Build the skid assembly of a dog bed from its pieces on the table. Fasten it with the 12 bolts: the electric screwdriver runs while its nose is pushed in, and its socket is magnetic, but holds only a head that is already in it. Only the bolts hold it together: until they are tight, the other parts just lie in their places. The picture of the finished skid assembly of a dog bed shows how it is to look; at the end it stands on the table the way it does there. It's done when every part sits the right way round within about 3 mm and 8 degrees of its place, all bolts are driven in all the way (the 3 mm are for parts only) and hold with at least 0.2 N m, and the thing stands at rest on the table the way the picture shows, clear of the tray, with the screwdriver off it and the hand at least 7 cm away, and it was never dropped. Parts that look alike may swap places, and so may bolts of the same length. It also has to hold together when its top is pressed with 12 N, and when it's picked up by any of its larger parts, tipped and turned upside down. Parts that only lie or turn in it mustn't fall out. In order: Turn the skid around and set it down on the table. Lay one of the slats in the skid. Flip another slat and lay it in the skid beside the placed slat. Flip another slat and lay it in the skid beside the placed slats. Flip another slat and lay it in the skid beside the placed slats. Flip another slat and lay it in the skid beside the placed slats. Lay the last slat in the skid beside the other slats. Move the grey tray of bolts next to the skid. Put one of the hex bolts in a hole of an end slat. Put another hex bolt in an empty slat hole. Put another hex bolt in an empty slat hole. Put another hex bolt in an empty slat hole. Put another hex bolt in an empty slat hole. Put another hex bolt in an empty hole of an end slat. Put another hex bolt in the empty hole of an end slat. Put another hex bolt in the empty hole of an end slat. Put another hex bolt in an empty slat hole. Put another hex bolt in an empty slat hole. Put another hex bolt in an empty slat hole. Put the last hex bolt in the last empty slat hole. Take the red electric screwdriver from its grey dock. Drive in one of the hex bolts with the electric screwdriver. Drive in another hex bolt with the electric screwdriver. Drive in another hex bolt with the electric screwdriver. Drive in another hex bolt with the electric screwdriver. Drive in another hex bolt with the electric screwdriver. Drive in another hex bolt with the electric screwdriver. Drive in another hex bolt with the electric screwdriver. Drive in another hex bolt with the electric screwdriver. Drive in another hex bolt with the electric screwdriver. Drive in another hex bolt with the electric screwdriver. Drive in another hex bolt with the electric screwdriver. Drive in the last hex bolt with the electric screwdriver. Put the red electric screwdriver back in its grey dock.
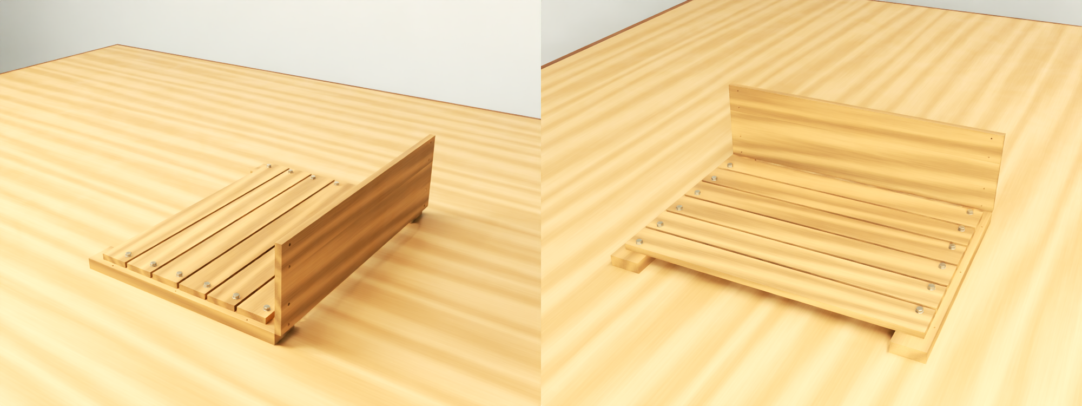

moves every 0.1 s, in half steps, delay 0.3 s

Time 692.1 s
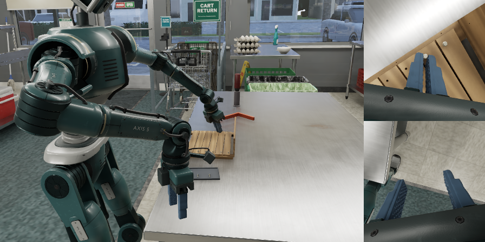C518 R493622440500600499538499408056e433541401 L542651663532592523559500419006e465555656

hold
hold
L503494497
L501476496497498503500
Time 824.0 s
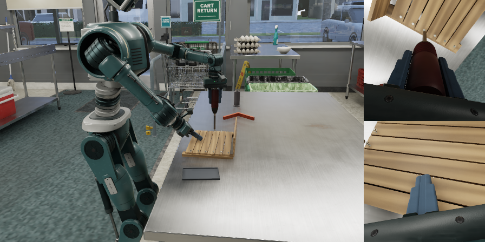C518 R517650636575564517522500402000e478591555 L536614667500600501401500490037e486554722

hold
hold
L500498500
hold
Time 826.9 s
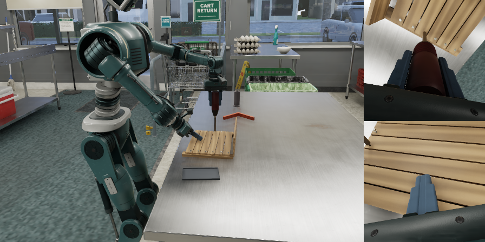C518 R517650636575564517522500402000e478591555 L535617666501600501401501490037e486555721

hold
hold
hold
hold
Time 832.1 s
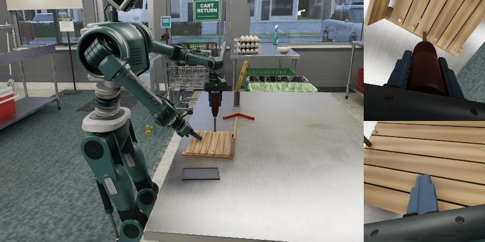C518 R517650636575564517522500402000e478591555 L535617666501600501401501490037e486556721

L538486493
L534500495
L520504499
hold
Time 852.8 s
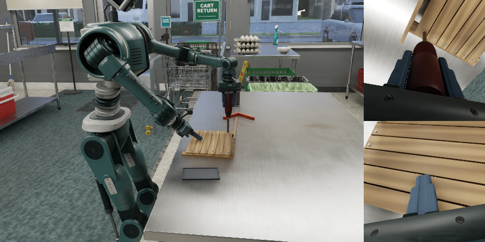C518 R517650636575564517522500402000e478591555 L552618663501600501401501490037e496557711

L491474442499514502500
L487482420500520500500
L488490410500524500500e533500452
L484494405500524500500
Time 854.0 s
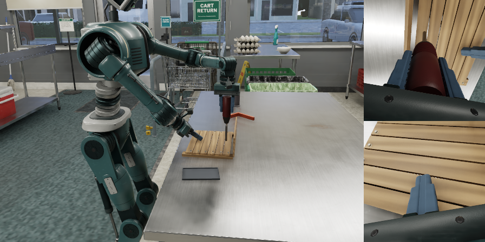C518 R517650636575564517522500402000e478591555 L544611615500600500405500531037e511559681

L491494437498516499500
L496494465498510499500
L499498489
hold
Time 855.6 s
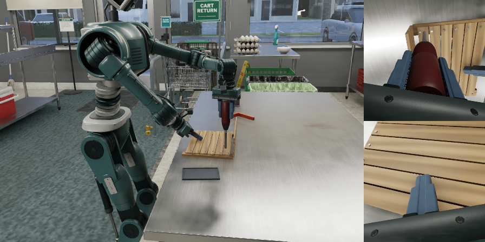C518 R517650636575564517522500402000e478591555 L541610596501600500412500547037e513558665

hold
hold
hold
L504502501
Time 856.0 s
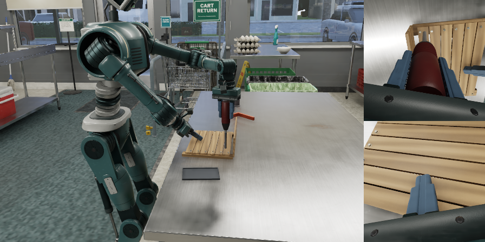C518 R517650636575564517522500402000e478591555 L541610596501600500412500547037e513558665

L511508502
L514514502
L513514500
L510510501
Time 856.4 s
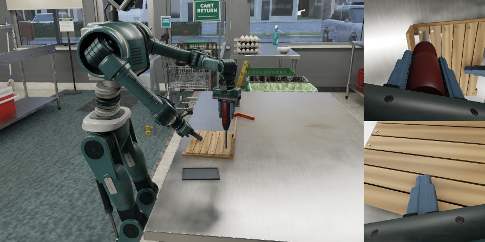C518 R517650636575564517522500402000e478591555 L542611596501600500412500547037e513558664

hold
hold
hold
hold
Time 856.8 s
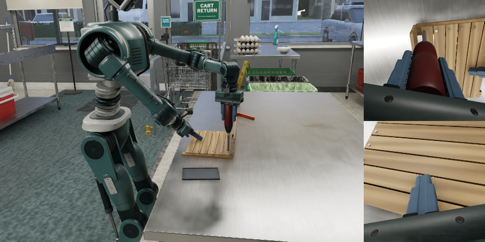C518 R517650636575564517522500402000e478591555 L544614596501600500412500547037e513559663

hold
hold
hold
hold
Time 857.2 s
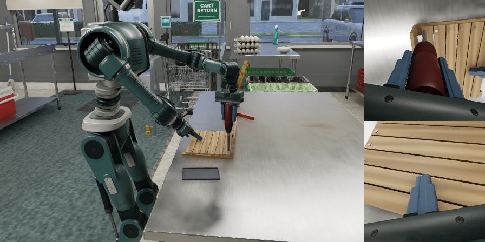C518 R517650636575564517522500402000e478591555 L544614596501600500412500547037e513559663

hold
hold
hold
hold
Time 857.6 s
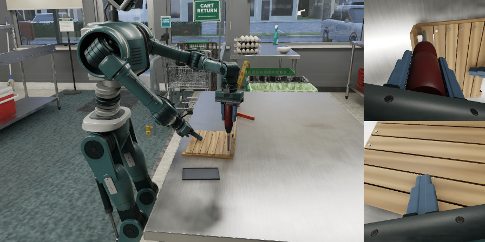C518 R517650636575564517522500402000e478591555 L544614596501600500412501547037e513559663

hold
hold
L501498498
L500500497
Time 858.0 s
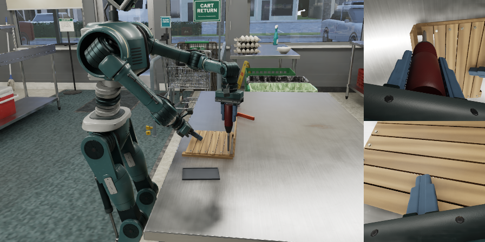C518 R517650636575564517522500402000e478591555 L544614596501600500412501547037e513559663

L500502497
L498504499
L500504500
hold
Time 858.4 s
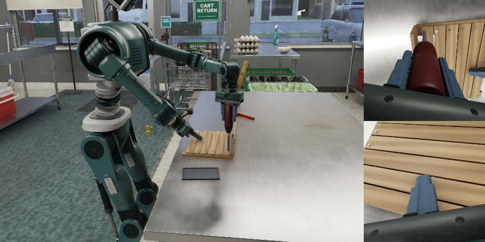C518 R517650636575564517522500402000e478591555 L544614596501600500412501547037e513559663

L502502501
L502504501
L500508500
L500512500
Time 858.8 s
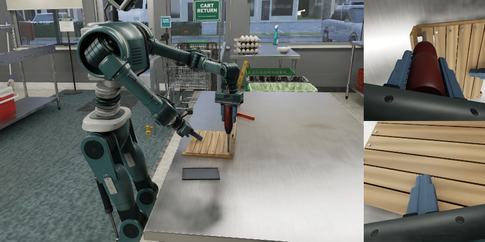C518 R517650636575564517522500402000e478591555 L544615596501600500412501547037e513559663

L502514501
L503518500
L503520500
L502520501
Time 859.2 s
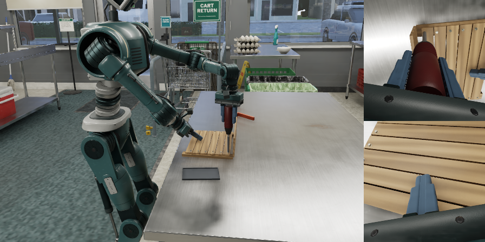C518 R517650636575564517522500402000e478591555 L544616596501600501412500547037e513560663

hold
L500516500
hold
hold
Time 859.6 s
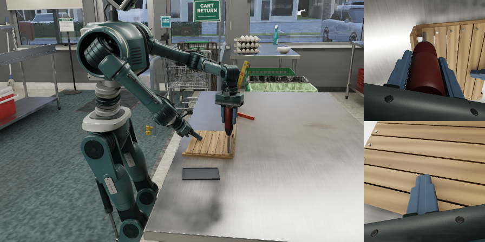C518 R517650636575564517522500402000e478591555 L544617596501600501412500547037e513560662

hold
hold
hold
hold
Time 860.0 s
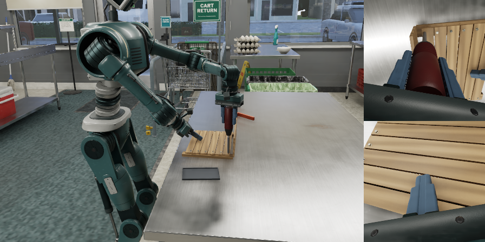C518 R517650636575564517522500402000e478591555 L544617596501600501412500547037e513560662

L502516501
hold
hold
hold
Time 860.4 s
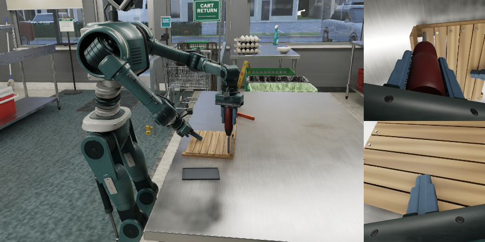C518 R517650636575564517522500402000e478591555 L544617596501600501412500547037e513560662

hold
L500516500
hold
hold
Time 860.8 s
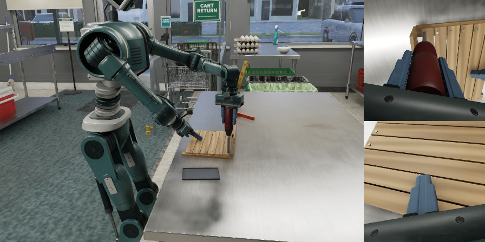C518 R517650636575564517522500402000e478591555 L544617596501600501412500547037e513560662

hold
hold
hold
hold
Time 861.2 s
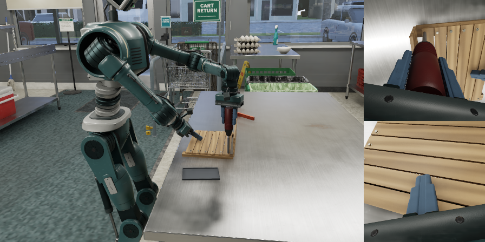C518 R517650636575564517522500402000e478591555 L544617596501600501412500547037e513560662

hold
L500516500
hold
L502514501
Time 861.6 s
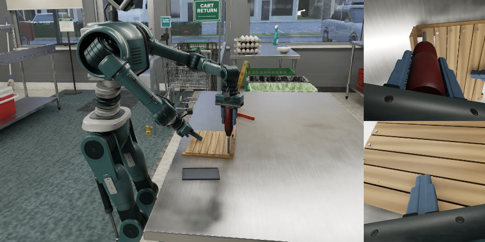C518 R517650636575564517522500402000e478591555 L544617596501600501412500547037e513560662

hold
hold
hold
hold
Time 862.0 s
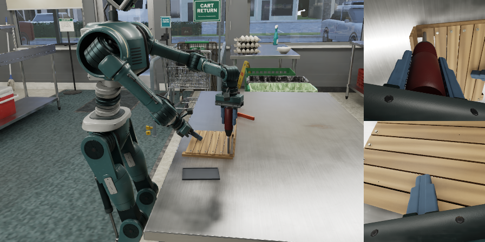C518 R517650636575564517522500402000e478591555 L544618596501600501412500547037e513560662

hold
hold
hold
L500514500500502500500
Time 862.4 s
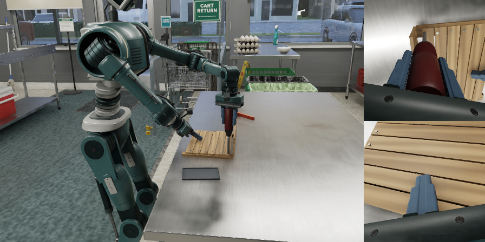C518 R517650636575564517522500402000e478591555 L544618596501600501412500547037e513561662

hold
hold
hold
hold
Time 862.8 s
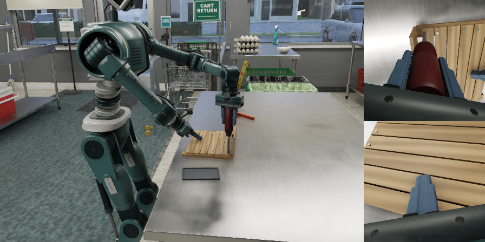C518 R517650636575564517522500402000e478591555 L544618596501600501412500547037e513561662

hold
hold
hold
hold
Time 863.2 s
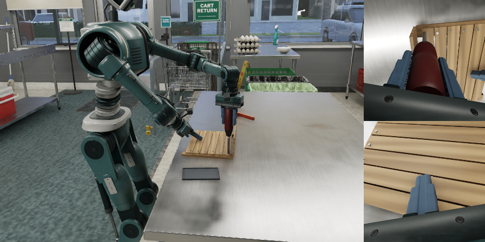C518 R517650636575564517522500402000e478591555 L544618596501600501412500547037e513561662

hold
hold
hold
hold
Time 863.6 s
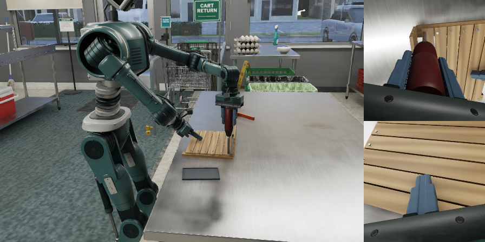C518 R517650636575564517522500402000e478591555 L544618596501600501412500547037e513561662

hold
L500504500
L500488500
L492476503
L475472508
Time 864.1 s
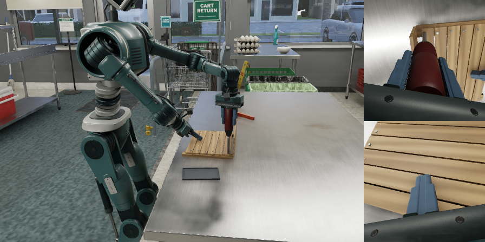C518 R517650636575564517522500402000e478591555 L544618596501600501412500547037e513560662

L465480510
L467496508
L476504506e500502513
L490504502
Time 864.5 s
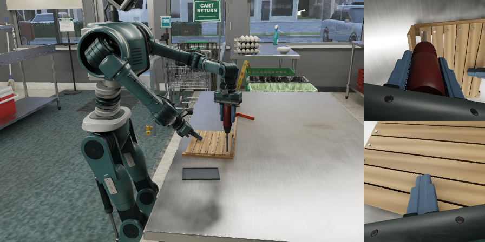C518 R517650636575564517522500402000e478591555 L541613597501600501412501547037e513560666

hold
hold
hold
hold
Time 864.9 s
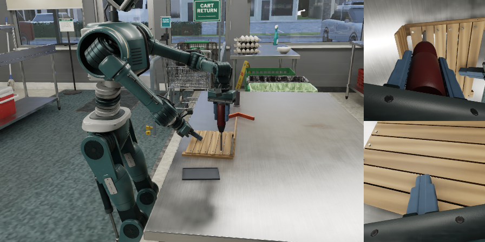C518 R517650636575564517522500402000e478591555 L537614598501600501412500547037e513560668

hold
hold
hold
hold
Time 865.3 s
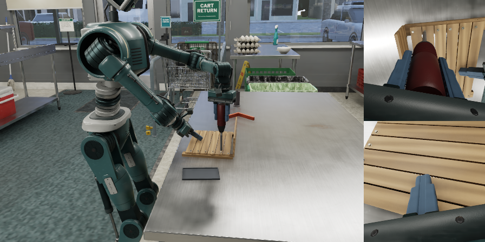C518 R517650636575564517522500402000e478591555 L537614598501600501412500547037e513560668

L500498500
hold
hold
hold
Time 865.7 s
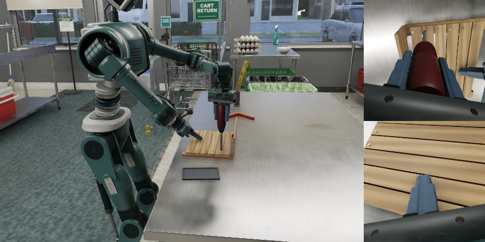C518 R517650636575564517522500402000e478591555 L537614598501600501412500547037e513560668

hold
hold
L498500499
L498502499
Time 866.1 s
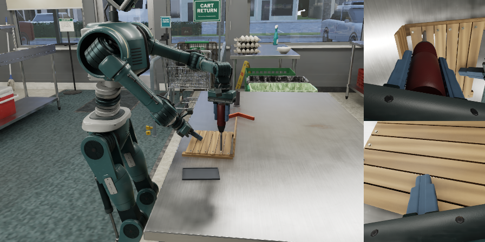C518 R517650636575564517522500402000e478591555 L536614598501600501412500547037e513560668

L498502499
L500502500
L500504500
L500504500
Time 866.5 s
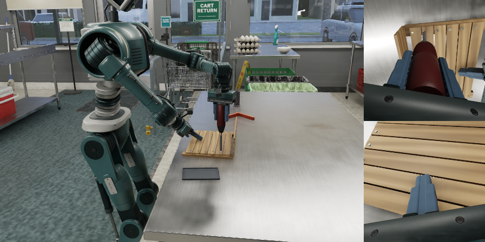C518 R517650636575564517522500402000e478591555 L536614597501600501412500547037e513561667

L500504500
L502504501
L502506501
L502510501
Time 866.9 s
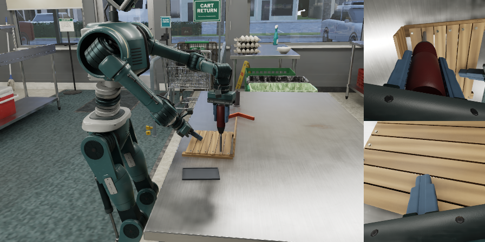C518 R517650636575564517522500402000e478591555 L536615597501600501412500547037e512561667

L499514502
L499516502
L500516503
L502516501
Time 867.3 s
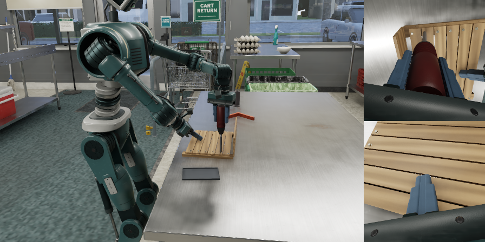C518 R517650636575564517522500402000e478591555 L536616597500600500412500547037e512562667

hold
hold
hold
L500516500
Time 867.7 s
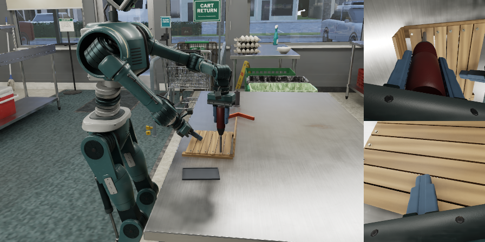C518 R517650636575564517522500402000e478591555 L536617597501600501412500547037e512562667

hold
hold
L500516503
hold
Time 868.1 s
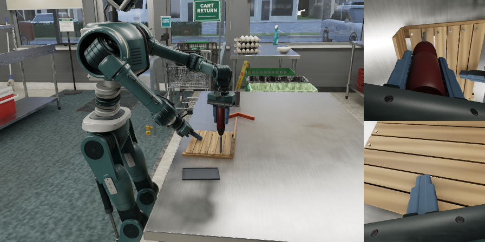C518 R517650636575564517522500402000e478591555 L536617597501600501412500547037e512562667

hold
L500516500
hold
hold
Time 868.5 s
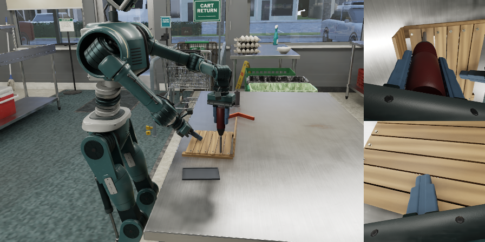C518 R517650636575564517522500402000e478591555 L536617597501600501412500547037e512562667

L500516503
hold
hold
hold
